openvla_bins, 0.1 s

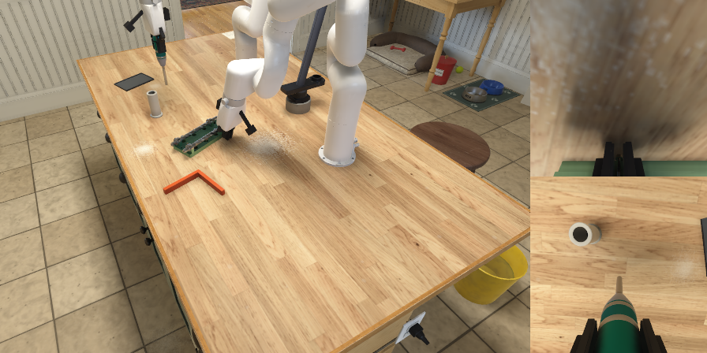R -395 -493 1368, 0 75 66, -57 -55 62, 37. L -133 -158 1312, -21 62 75, -62 51 -59, 7. Camera 771, 0 -76 -66

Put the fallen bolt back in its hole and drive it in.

128 128 128 128 128 128 0 128 128 128 128 128 128 1
